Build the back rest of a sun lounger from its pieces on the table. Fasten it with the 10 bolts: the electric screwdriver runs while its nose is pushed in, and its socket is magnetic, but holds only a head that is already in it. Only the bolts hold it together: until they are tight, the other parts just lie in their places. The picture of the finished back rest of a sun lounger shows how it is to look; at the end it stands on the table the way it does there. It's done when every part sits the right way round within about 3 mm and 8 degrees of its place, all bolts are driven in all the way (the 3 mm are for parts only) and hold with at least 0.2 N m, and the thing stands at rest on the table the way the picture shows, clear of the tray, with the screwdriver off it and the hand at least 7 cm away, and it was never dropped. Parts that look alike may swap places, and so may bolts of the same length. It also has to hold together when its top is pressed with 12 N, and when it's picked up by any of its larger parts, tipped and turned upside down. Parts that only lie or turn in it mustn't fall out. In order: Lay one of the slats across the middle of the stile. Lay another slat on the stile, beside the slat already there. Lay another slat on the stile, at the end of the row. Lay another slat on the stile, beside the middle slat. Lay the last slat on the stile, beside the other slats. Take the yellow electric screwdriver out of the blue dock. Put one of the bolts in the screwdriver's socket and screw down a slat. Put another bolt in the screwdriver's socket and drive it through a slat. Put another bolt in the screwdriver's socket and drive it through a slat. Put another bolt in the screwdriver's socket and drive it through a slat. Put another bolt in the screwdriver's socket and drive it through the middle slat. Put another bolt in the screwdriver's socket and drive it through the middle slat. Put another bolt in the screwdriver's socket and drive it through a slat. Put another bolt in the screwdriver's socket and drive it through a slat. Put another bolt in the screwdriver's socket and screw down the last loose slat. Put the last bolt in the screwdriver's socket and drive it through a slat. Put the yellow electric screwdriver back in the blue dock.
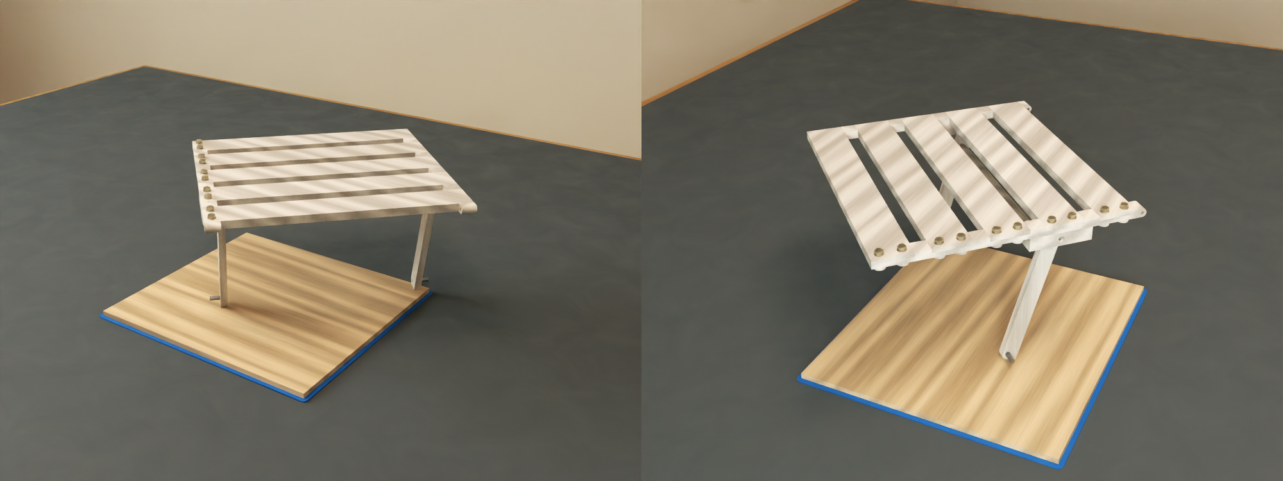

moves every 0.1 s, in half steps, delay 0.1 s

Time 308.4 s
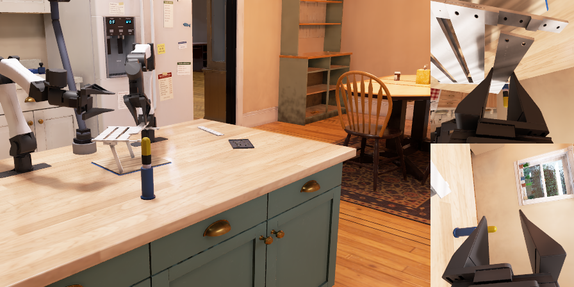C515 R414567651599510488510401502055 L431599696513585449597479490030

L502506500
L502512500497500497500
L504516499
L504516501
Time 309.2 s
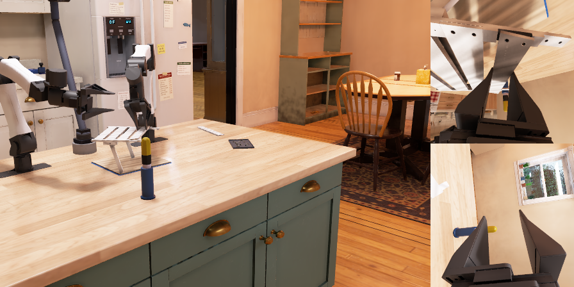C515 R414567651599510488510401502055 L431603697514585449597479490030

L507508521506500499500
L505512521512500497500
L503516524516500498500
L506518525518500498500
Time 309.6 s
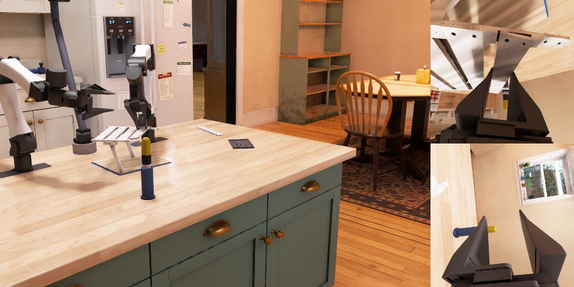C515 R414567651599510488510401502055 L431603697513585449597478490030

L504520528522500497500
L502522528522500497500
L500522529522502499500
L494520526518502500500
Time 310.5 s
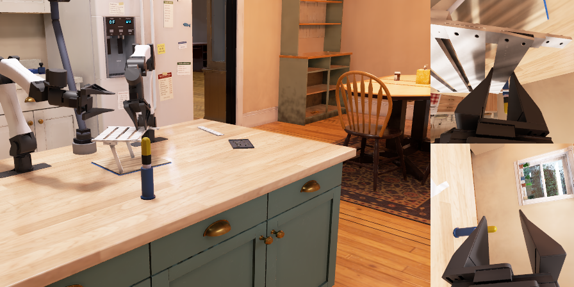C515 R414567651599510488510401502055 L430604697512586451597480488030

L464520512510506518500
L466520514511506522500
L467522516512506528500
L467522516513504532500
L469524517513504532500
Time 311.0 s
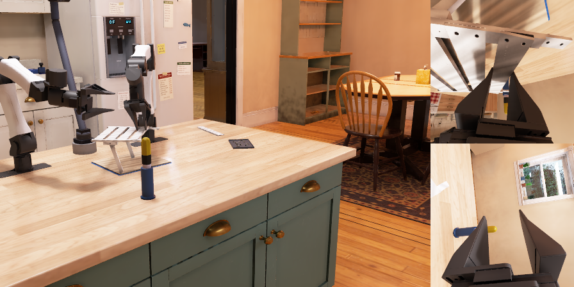C515 R414567651599510488510401502055 L430604697510587451598482488030

L471522517513506532500
L478524519514504524500
L486524522515502513500
L492526520515502505500
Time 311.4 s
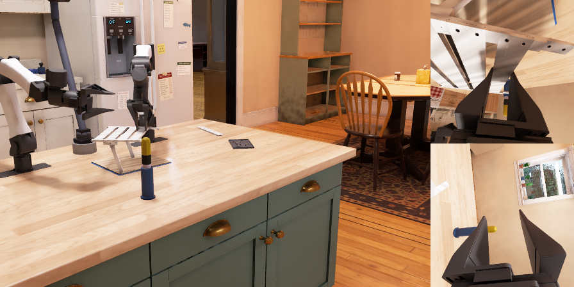C515 R414567651599510488510401502055 L430605697501588452599492488030

L495526522515502503500
hold
L495526522515502503500
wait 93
L494524520
L496522517513502501500
L497518513509502502500
L498514509507502503514
L495510505504502501506
L495508503
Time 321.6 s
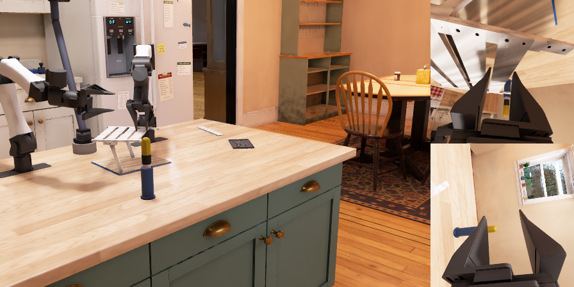C515 R414567651599510488511401502055 L431605697502588452599491489041

hold
L493504504
L494486499500502502500
L497468497498500502500
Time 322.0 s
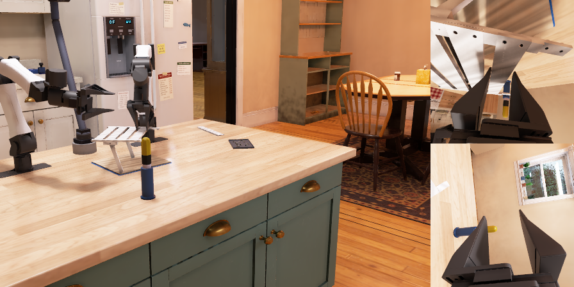C515 R414567651599510488511401502055 L430605698502588453599491489036

L503448503497500503500
L510436518495500503500
L522448552499496504500
L537460584503494505500
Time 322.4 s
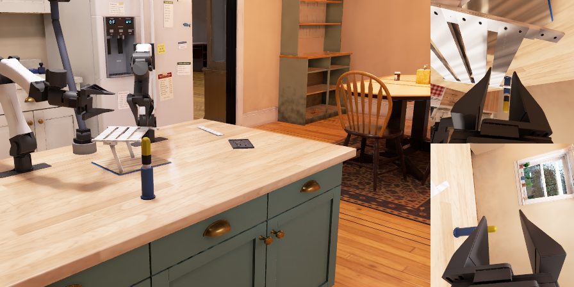C515 R414567651599510488511401502055 L431598699502588452599492489036

L546474606505492505500
L552488624508490506516
L550506632510490508500
L551518634510490508500
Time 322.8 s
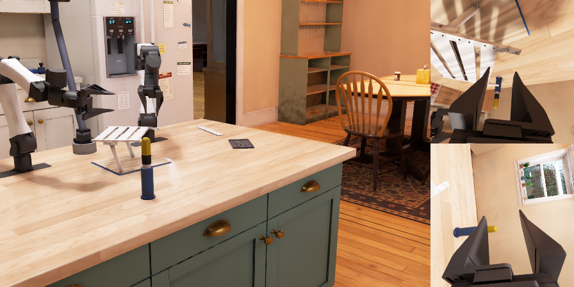C515 R414567651599510488511401502055 L440594717502589454600495495050

L548528633512490508500
L548532633512488508500
L545532629510488508500
L544532623510488508500
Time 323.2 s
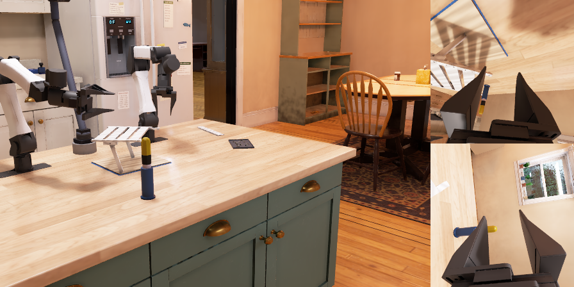C515 R414567651599510488511401502055 L449598739503592460600498502052

L542532622510488506500
L539534620510488506500
L536540623508486508500
L534544622508486510500
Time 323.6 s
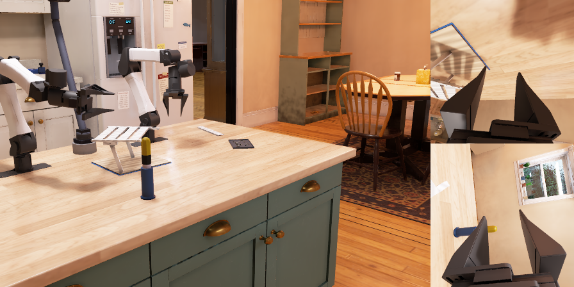C515 R414567651599510488511401502055 L458603759504594466599500510052

L535546619507486511500
L541546620506486509500
L548540620505486505500
L550532622504486499500
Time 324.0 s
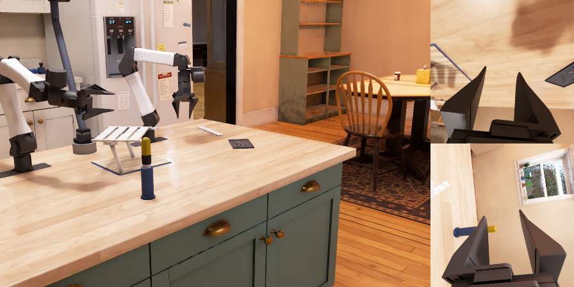C515 R414567651599510488511401502055 L466610780503596471598503519052

L550530624504486499500
L551528626503486497500
L547528629503486497500
L540528632503486497500
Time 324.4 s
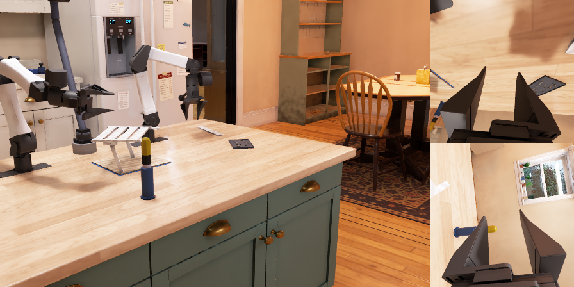C515 R414567651599510488511401502055 L475616804506596472596502528052

L538530633502486498500
L540532630502488498500
L539534629501488496500
L538536625501488496500
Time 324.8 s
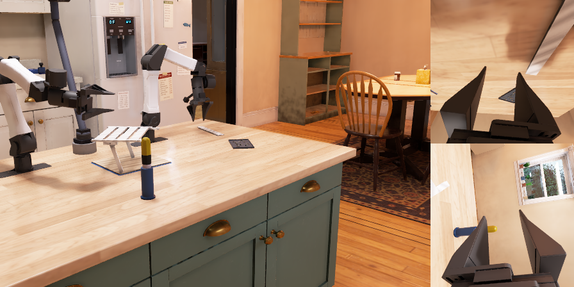C515 R414567651599510488511401502055 L480621822509596473594501534052

L535538621499488496500
L532538616499488494500
L526536597499490494500
L520530571
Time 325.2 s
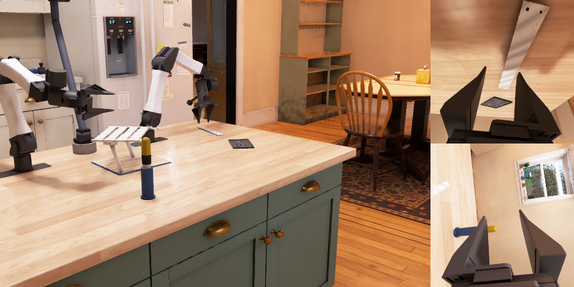C515 R414567651599510488511401502055 L486627842513596474591498540052

L516520542500496498500
L509510523
hold
hold
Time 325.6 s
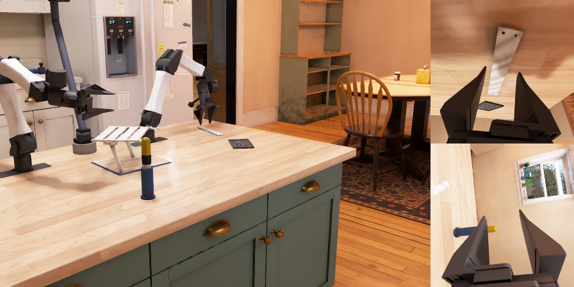C515 R414567651599510488511401502055 L487630849514595474590498543052

hold
L506502507
hold
hold
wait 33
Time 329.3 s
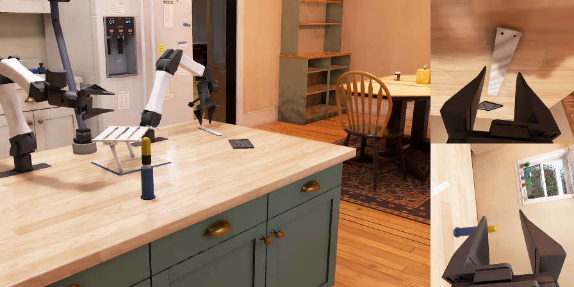C515 R414567651599510488511401502055 L488630849515595474590498543052

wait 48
L502512500500500500500
L500524492501500504500
L496536484499500506500
L495542479
L499540478499502506500
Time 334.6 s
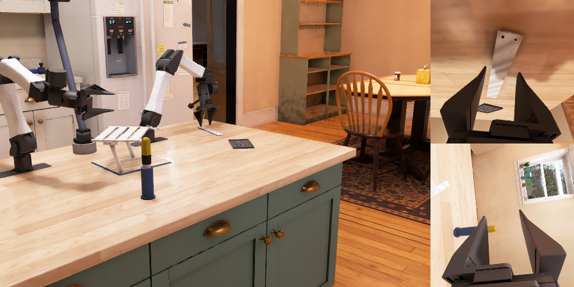C515 R414567651599510488511401502055 L488634848514596475590498543052

L500534484
L500524490499500504500
hold
L497514495498500502500
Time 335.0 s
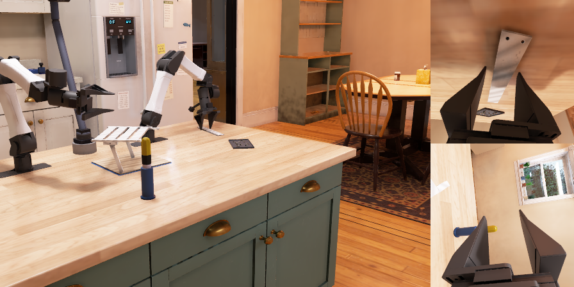C515 R414567651599510488511401502055 L488637846513596475591499542052

L497512495498500502463
hold
hold
L499510496
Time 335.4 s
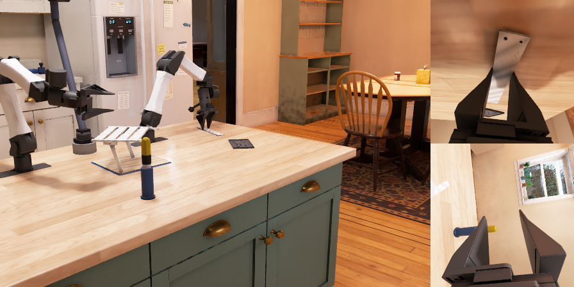C515 R414567651599510488511401502055 L488637846512596474590500543030

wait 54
L501496496500500500500
L503482493
L497468476500502500500
L490456455498504500500
L487444431500506498500
L480444410500508498500
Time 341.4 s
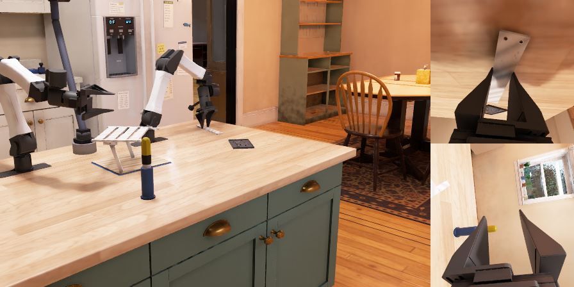C515 R414567651599510488511401502055 L487633841511596473591501541030

L472450394500510498500
L465456389500510498500
L462462386500510498500
L464464385500512498500
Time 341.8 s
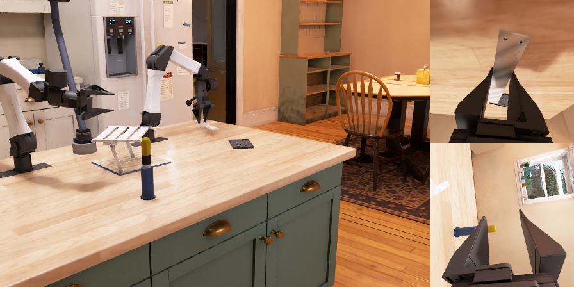C515 R414567651599510488511401502055 L482623822511596474594499535030

L466464385498512498500
L469462388498512498500
L467462389500512498500
L465464389500512498500
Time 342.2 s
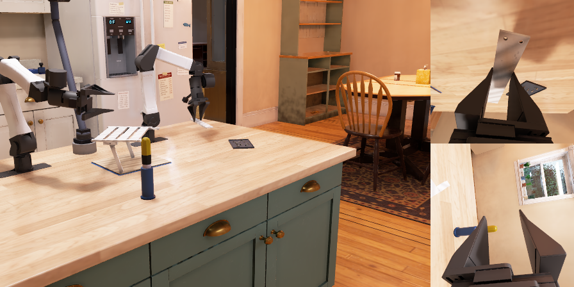C515 R414567651599510488511401502055 L478618806510596473596498529030

L463468389502512498500
L462468394502512498500
L466464393501512496500
L470458394498512492500
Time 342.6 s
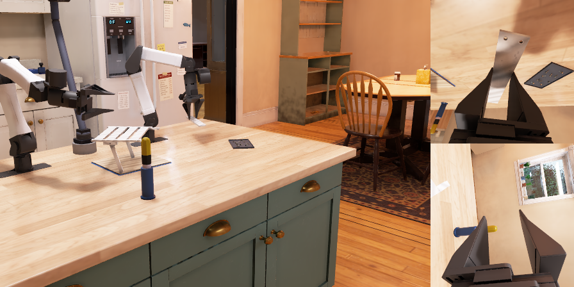C515 R414567651599510488511401502055 L474612787511596473597495522030

L473456391496512493500
L477452390496512491500
L475454389496512493500
L467458391496512493500
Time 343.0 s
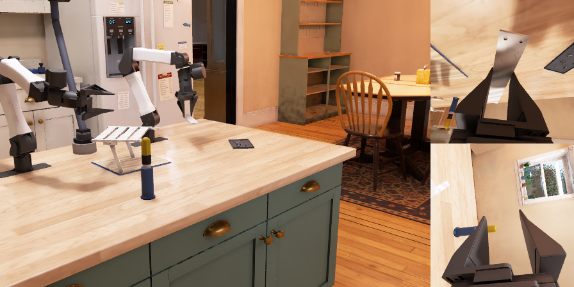C515 R414567651599510488511401502055 L470605768512595471599492515030

L464462387496512493500
L466464385496512493500
L467464380494512493500
L466464378494512493500
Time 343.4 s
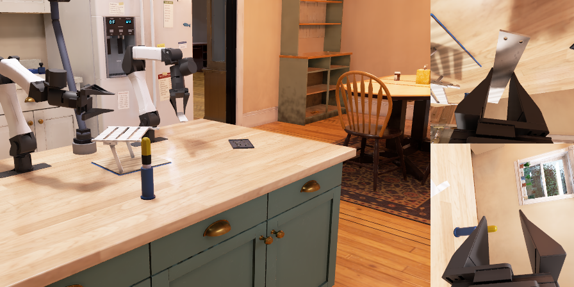C515 R414567651599510488511401502055 L464600749512594469599490507030

L461466380494512493500
L455468381494512491500
L451474382494510491500
L449480384494510493500
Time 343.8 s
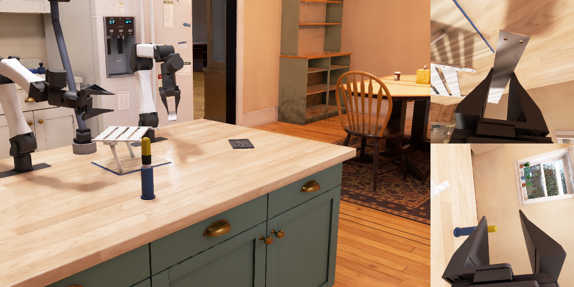C515 R414567651599510488511401502055 L456595730513593466599486500030

L449492382496510493500
L449504382496512493500
L449518384498512492500
L453528390498510492500
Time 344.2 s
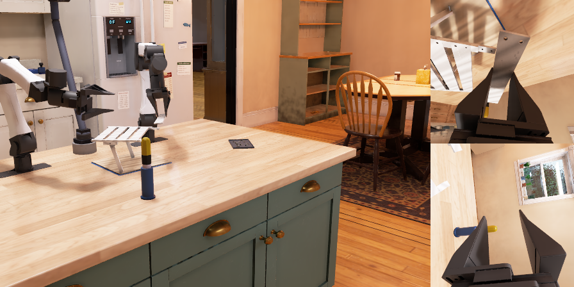C515 R414567651599510488511401502055 L448595711514592464598483493030

L461528408497508495500
L471522433
L482512457497502497500
hold
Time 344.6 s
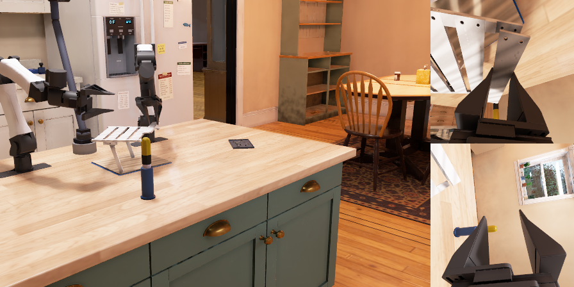C515 R414567651599510488511401502055 L441599698514592464597480489030

hold
hold
L499496488496500499500
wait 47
L503502493
L506510501498502500500
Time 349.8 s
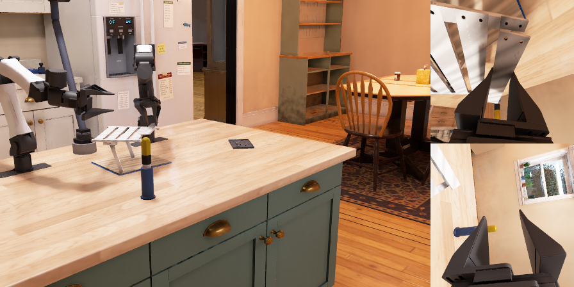C515 R414567651599510488511401502055 L441600697515592464597480488030

L507516505
L508520508
L508514508
L506508509498500500500
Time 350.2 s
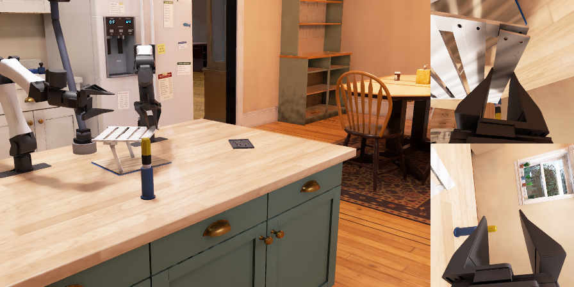C515 R414567651599510488511401502055 L442604698514593465597480487030

L505504511500500500500
L505504515502500500500
L506506517506500501500
L505508521510500500500
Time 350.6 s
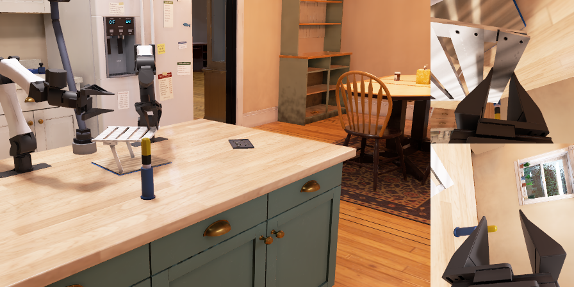C515 R414567651599510488511401502055 L442604698514592464597480487030

L505510523514500499500
L504514526518500498500
L502516528520500498500
L500516529522500497500
L496518528520502500500
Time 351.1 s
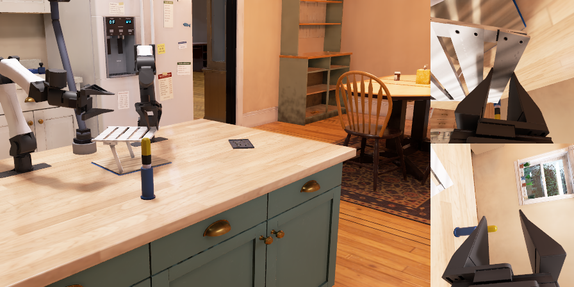C515 R414567651599510488511401502055 L442604698514593466597481487030

L487518525517502502500
L478516521513502505500
L469516519510504508500
L465516516510506510500
